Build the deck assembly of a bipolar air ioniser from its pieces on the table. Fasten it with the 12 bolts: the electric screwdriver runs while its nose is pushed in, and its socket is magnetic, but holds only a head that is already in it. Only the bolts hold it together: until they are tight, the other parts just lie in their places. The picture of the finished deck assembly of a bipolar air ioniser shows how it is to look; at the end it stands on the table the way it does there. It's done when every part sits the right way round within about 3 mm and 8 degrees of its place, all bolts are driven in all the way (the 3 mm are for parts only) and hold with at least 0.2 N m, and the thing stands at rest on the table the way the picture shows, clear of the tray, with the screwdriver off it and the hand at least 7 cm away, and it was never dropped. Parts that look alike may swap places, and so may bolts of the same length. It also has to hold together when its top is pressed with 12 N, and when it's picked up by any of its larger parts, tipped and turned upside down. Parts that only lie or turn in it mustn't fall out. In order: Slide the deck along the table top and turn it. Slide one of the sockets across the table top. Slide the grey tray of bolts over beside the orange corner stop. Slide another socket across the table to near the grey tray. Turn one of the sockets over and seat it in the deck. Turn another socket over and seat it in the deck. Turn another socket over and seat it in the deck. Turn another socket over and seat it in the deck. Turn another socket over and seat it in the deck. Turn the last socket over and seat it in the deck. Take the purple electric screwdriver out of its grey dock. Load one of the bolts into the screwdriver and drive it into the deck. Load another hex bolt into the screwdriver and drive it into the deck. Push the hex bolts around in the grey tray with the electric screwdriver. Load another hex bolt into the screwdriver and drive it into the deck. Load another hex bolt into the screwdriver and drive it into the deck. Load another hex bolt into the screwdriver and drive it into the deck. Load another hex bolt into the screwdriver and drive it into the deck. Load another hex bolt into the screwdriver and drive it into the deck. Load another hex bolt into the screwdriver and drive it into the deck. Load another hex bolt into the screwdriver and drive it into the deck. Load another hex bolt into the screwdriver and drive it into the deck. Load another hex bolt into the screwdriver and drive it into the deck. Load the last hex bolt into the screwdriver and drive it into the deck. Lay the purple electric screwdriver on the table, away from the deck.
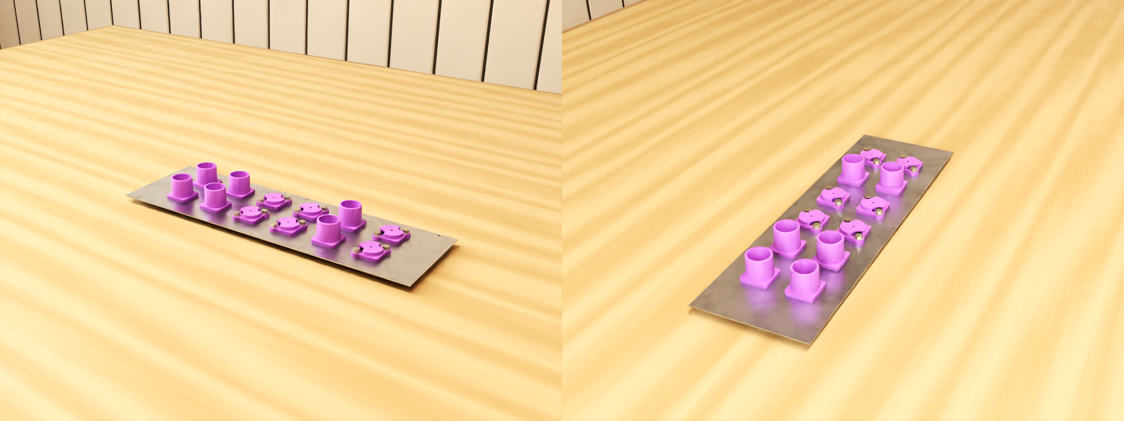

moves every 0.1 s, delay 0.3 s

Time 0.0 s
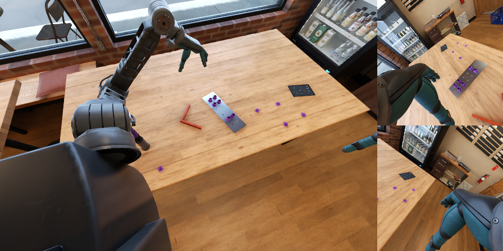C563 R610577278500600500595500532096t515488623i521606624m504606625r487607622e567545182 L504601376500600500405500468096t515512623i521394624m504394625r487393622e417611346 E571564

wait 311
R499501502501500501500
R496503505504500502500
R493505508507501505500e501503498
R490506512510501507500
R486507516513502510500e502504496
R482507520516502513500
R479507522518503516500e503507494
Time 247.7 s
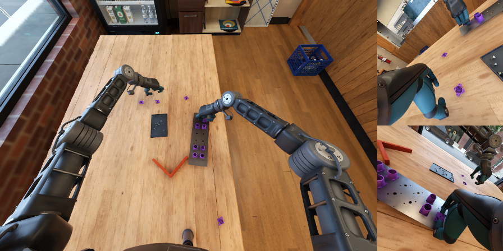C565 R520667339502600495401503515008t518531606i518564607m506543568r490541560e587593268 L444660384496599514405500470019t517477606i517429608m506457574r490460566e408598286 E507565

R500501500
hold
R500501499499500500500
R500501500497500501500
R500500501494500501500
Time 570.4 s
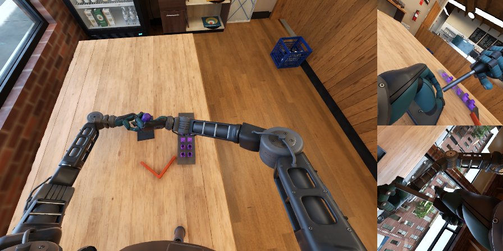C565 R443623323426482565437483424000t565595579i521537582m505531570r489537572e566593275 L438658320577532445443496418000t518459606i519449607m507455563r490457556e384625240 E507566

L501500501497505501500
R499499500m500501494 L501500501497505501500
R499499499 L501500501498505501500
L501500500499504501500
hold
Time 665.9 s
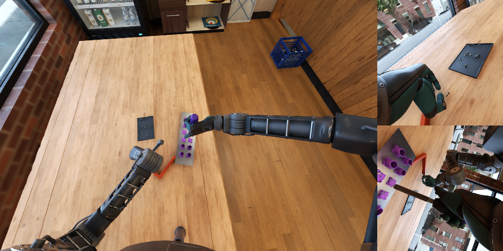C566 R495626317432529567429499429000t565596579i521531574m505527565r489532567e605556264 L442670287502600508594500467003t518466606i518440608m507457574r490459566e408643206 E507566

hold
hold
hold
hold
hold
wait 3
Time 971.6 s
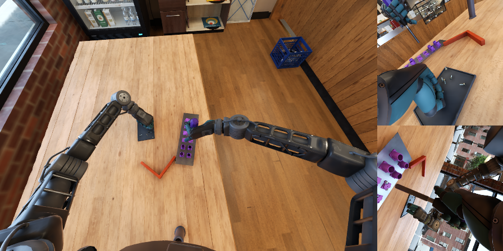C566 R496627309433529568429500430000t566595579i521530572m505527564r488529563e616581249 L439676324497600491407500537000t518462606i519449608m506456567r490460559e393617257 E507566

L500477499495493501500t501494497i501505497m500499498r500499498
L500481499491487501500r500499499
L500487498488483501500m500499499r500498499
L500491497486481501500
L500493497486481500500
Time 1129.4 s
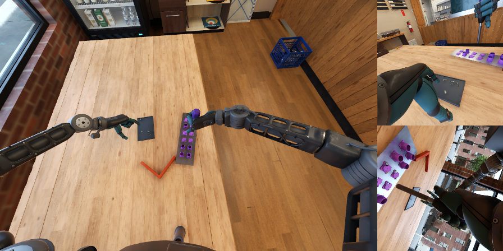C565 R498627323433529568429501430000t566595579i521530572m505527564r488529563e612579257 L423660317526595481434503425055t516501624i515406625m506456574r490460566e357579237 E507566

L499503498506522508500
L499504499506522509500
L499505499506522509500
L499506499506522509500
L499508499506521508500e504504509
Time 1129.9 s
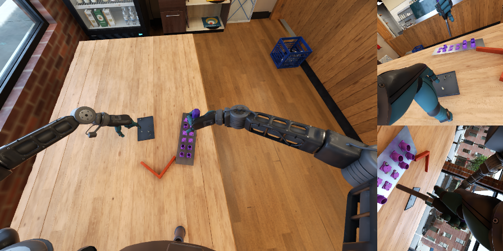C565 R498627323433529568429501430000t566595579i521530572m505527564r488529563e612579257 L422662316503599487409498460055t515501624i515406625m506456574r490460566e359583241 E507566

L499509499505519507500
L500512498504513505500
L501515498502507503500
L500511498
L500503500
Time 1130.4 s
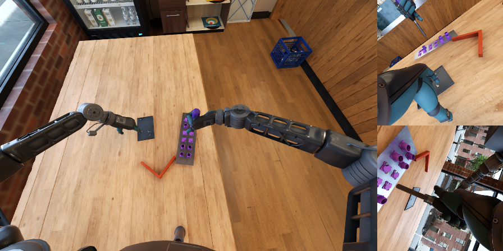C565 R498627324433529568429501429000t566595579i521530572m505527564r488529563e612579257 L421666316487599499401487493055t515501624i515406625m506456574r490460566e361586245 E507566

hold
hold
hold
L499499506
L497498517
L496494521
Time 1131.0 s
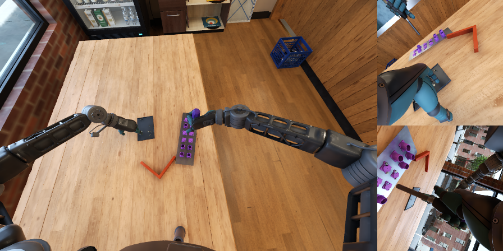C565 R498627323433529568429501429000t566595579i521530572m505527564r488529563e612579257 L421669316486599500401486495055t515501624i515406625m506456574r490460566e362587246 E507566

L498491516
L499489508
L500489502
L500491500
hold
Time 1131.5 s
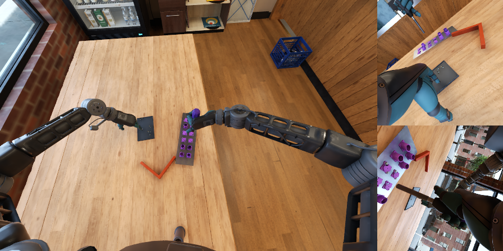C566 R497626324432529568430501429000t566595579i521530572m505527564r488529563e612578258 L419665323486599499401486494055t515501624i515406625m506456574r490460566e364588248 E507566

hold
hold
hold
hold
hold
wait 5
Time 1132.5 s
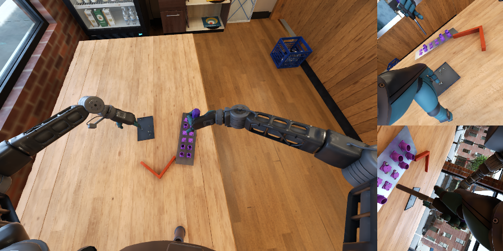C565 R498627323433529568429501429000t566595579i521530572m505527564r488529563e612579257 L420663323486599500401486495055t515501624i515406625m506456574r490460566e364588249 E507566

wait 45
L501499501t500496499i500506497
L503500502499503499500t500491495i500513487
L506500503499505498500t500488487i501514483
L507500503499505498500t500489484i501510487
L506500503499505498500t501490488i502510495
L506500503498505498500t501488494i501510499
L506500503498505499500t501490498i501512500
L508501503498506498500t501490499i501510500
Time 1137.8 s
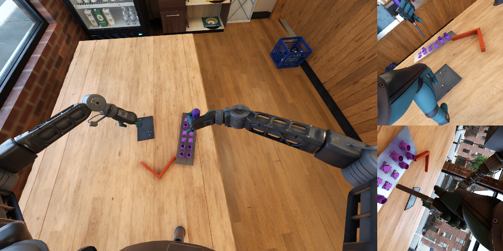C565 R498627323433529568429501430000t566595579i521530572m505527564r488529563e612579257 L422663324489599499401489503028t516484608i516425608m506456574r490460566e366590252 E507566

L510503503498508498500i501505500
L513507505497510497500t501495500i501504500
L516512507497513496500t500496500i500501499
L517516508496514495500t500501498i501507497m500500499r500500499
L515516506496513496500t500494496i502511494m500500497r500500497
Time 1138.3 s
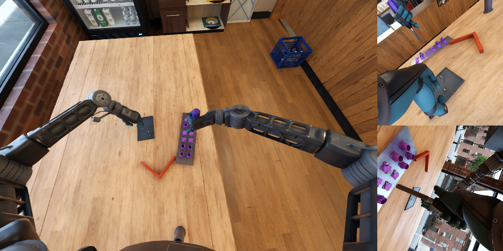C565 R498627323433529568429501430000t566595579i521530572m505527564r488529563e612579257 L427665326493600496402493517008t518470606i518438608m506456574r490460566e371594258 E507566

L509510503498507498500t501488494i503515492m500500497
L503503501t501489496i501509496m500500497r500500497
Lt500503504i498490506m500500502r500500503
Li498490505m500501503
Lr500500503
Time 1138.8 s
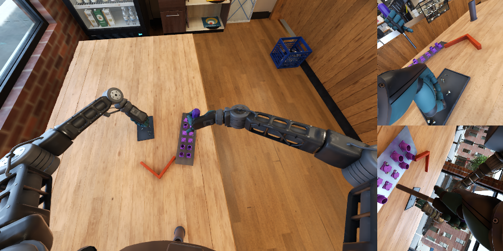C565 R498627323433529568429501429000t566595579i521530572m505527564r488529563e612579257 L434671328497600492406500534000t518462603i520450603m506456570r490460563e380600265 E507566

Lm500500502
Lm500499501
hold
hold
hold
hold
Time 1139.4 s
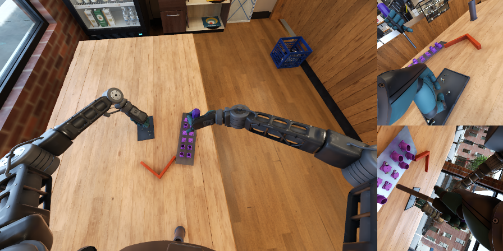C565 R498627323433529568429501429000t566595579i521530572m505527564r488529563e612579257 L434671328497600492406500533003t518466607i518440608m506456574r490460566e380600265 E507566

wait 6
L500500500
L499501499500498500500
L499502497500496500500
L498503496500495500500
L498503496500495500500
L498504497500495500500
L499504497500496500500
L499504497500496500500
L499505497500497500500
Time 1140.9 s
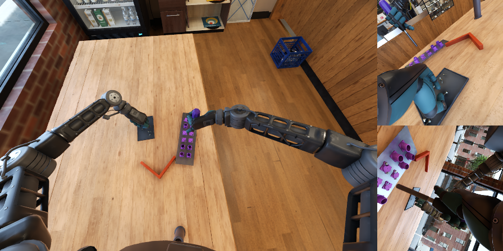C565 R498627323433529568429501429000t566595579i521530572m505527564r488529563e612579257 L433672327498600492403500526003t518466607i518440608m506456574r490460566e377600262 E507566

L499505499
L500505500
L501504500
L500503500500499500500
hold
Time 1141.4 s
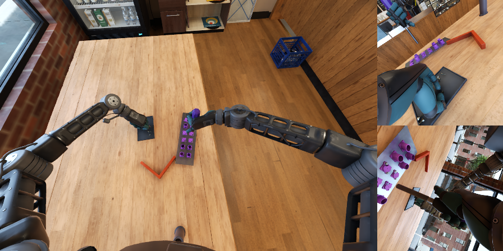C565 R498627323433529568429501429000t566595579i521530572m505527564r488529563e612579257 L432674325498600492402500521003t518466607i518440608m506456574r490460566e376601260 E507566

L500501500
L501501500e500497501
L501502499
L500500500
hold
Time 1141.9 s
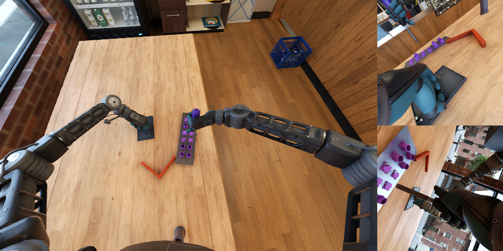C565 R498627324433529568429501429000t566595579i521530572m505527564r488529563e612579257 L433676325498600491402500520003t518466607i518440608m506456574r490460566e376601260 E507566

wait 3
Lt499500500
hold
hold
L500501500t500497500i500504500
Lt501496500i501505500
Li501505500
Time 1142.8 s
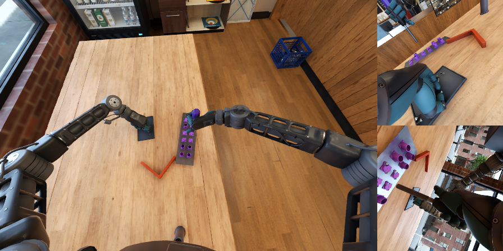C565 R498627323433529568429501429000t566595579i521530572m505527564r488529563e612579257 L433676325498600492402500520003t517466607i518440608m506456574r490460566e376601260 E507566

Lt500498500i500505500
Lt500498500i500505500
L500501500
Lt500501499
Lt500498498i500503498m500500499r500500498
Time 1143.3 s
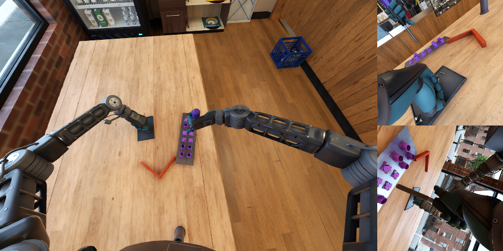C565 R498627324433529568429501429000t566595579i521530572m505527564r488529563e612579257 L433676325498600492402500520000t518462606i519447608m506456574r490460566e376601260 E507566

Lt501497498i501504498m500500497r500500497
Lt501495498i501505498m500500497r500500497
Lm500500497r500500497
Lm500500497r500500497
Li501504497m500500497r500500497
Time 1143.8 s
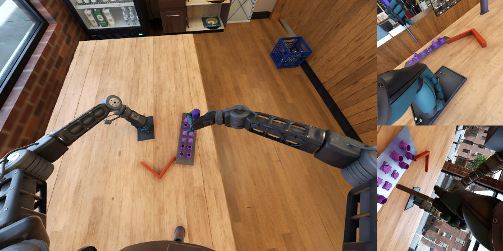C565 R498627324433529568429501429000t566595579i521530572m505527564r488529563e612579257 L433676325498600492402500520000t518462606i519449607m506456571r490460563e376601260 E507566

Lm500500497r500499497
Lm500500497r500499497
Lm500500497r500499497
Lm500500497r500499498
L500499500
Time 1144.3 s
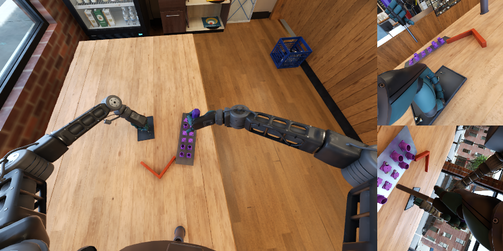C566 R497627324432529568430501429000t566595579i521530572m505527564r488529563e612579258 L432676325498600491402500520000t518461606i520449608m506456566r490459558e376600260 E507566

L500487500498498500500i500505497m500499498r500499499
L501476500495495499500r500499499
L502476501490490499500
L503484500485485499500
L504490498483482499500
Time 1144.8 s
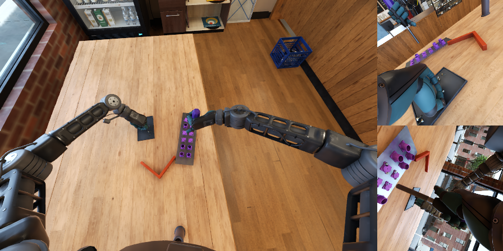C565 R498627323433529568429501429000t566595579i521530572m505527564r488529563e612579257 L433671325499599488401501517000t518461606i519449608m506455563r490457556e375599260 E507566

L504492498482482499500t500496498
L503493498482482497500
R498498500500500500500 L502493499483482495500
R486491500502499505500 L501495498484482494500
R471484499504499510500 L501497498484482493500
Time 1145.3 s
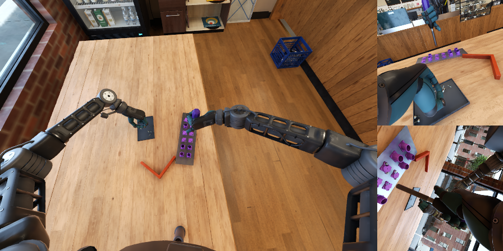C565 R498627324433529568429501429000t566595579i521530572m505527564r488529563e612579257 L435664323510591459401504485000t518461606i519449608m506455563r490457556e376599261 E507566

R460482497505499513500 L500497499484482492500
R454482496505498514500 L499497499484482492500
R451488496506498513500 L499498498485482491500
R450494496506499513500 L500499498486482490500
R450500496505499513500 L499500497485482490500
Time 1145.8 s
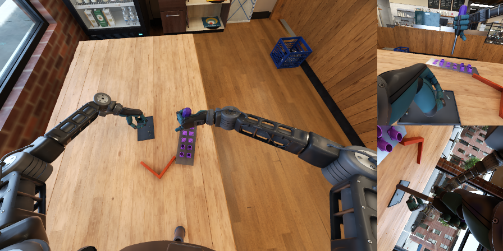C565 R481619323427512568431494428000t566595579i521530572m505527564r488529563e605592260 L437662321538572442413506451000t518461606i519449608m506455563r490457556e375602258 E507566

R451503496504498512500 L499500497485482490500
R454504498504499510500 L500500497486481490500
R460505500503500507500 L500499497486481490500e492507479
R470507501502500504500 L500500497486483490500e494511477
R480508502 L501500497488485491500e496511478
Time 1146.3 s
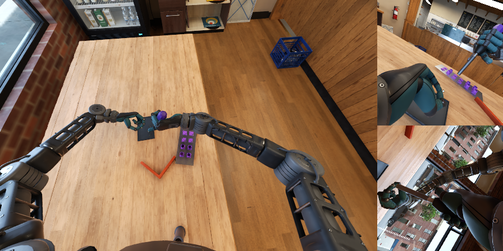C565 R455618321426488566436486425000t566595579i521530572m505527564r488529563e582612261 L438660320569546444436502423000t518461606i519449608m506455563r490457556e371604250 E507566

R491505502 L501500498493490494500
R497501501
hold
hold
hold
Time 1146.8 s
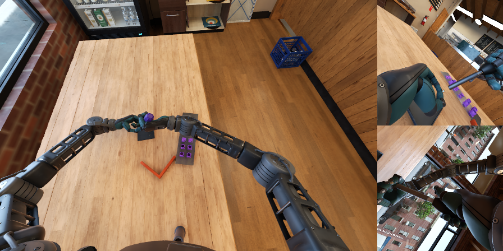C565 R445620322426484565436485424000t566595579i521530572m505527564r488529563e571616261 L438659319585527455454495411000t518461606i519449608m506455563r490457556e369608241 E507566

hold
hold
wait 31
R500501501 L500499500501499500500
R499503501 L501499500504497499500e500506491
R498504501 L500499500506495498500e502511486
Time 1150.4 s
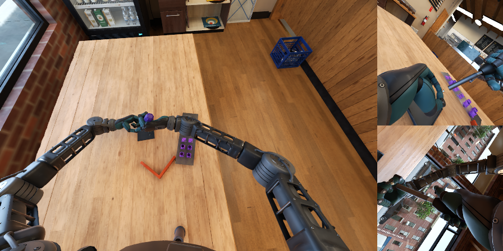C565 R445620322426484565436485424000t566595579i521530572m505527564r488529563e571616261 L438659319585528455454495411000t518461606i519449608m506455563r490457556e369608241 E507566

R498504500 L500500500507495498500
R498503500 L500499500506495498500
L500499501503497499500
R499500501 L499500500
hold
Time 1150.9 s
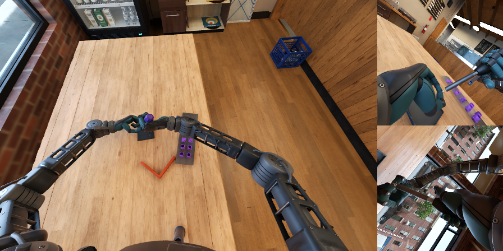C565 R444623322426484565436485424000t566595579i521530572m505527564r488529563e570617261 L439659320589529464461505408000t518461606i519449608m506455563r490457556e369611236 E507566

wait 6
Li501505496
hold
hold
Le502504498
hold
hold
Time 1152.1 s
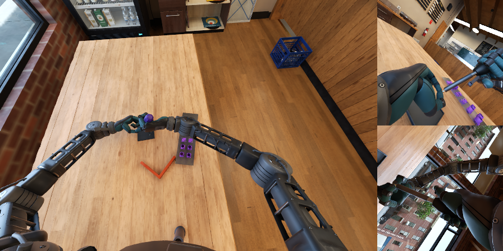C565 R444623322426484565436485424000t566595579i521530572m505527564r488529563e570617261 L438659320589529465462506408000t518461606i519449607m506455563r490457556e369611235 E507566

R499500500 Lt500497499
hold
R499500500
hold
R499500501
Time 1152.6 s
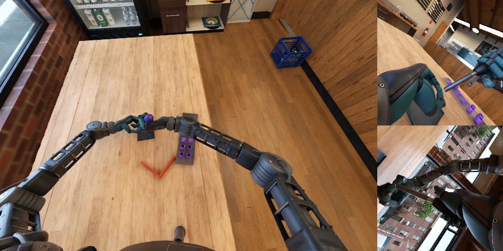C565 R444623322426484565436485424000t566595579i521530572m505527564r488529563e569617261 L438659320589529465462506408000t518461606i519449607m506455563r490457556e370612235 E507566

hold
hold
L501500500501499500500t500496499e501504496
R500500500 L501500499502497499500
L500500498502496499500e501506489
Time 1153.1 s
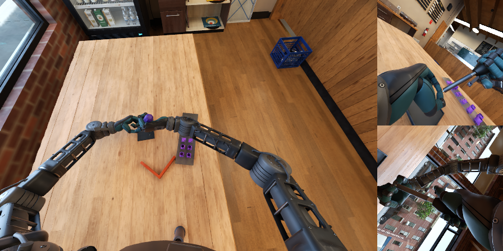C565 R444623322426484565436485424000t566595579i521530572m505527564r488529563e569617261 L438659320589529465462506408000t518461606i519449607m506455563r490457556e370612235 E507566

R500500500 L499500499502495499500
L499500500502496500500e503506491
L500500501500500500500
R499499501 L501500501498504500500
L500500502498505501500
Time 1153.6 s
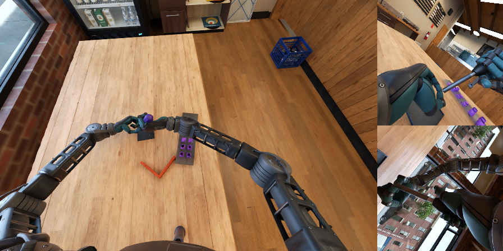C565 R444623322426484565436485424000t566595579i521530572m505527564r488529563e569617261 L438659319591529472468509406000t518461606i519449607m506455563r490457556e370615229 E507566

R499499500 L500499501497505501500
L500500500497505501500
R500500499 L501500500497505501500
R501500500 L501500501497505501500
L500500501498504501500
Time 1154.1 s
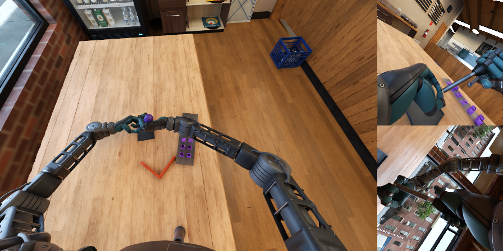C566 R443623322426484565437485424000t566595579i521530572m505527564r488529563e569617262 L438658319589529465462506408000t518461606i519449607m506455563r490457556e371615233 E507566

R500499501
R499499501 L500500500500501500500
hold
R500498501
R501497500 Lt500496498
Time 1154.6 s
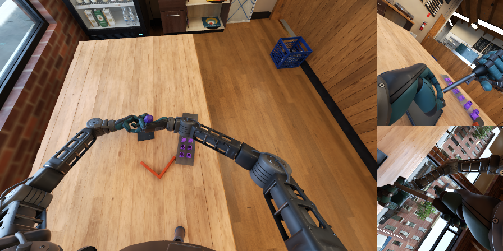C566 R443623322426484565437485424000t566595579i521530572m505527564r488529563e569617262 L438658319586529458456502410000t518461606i519449607m506455563r490457556e372614236 E507566

R501495500
R502494500
R502494500 Lt500495497i501504499
R502495499 L500501500
R502495499
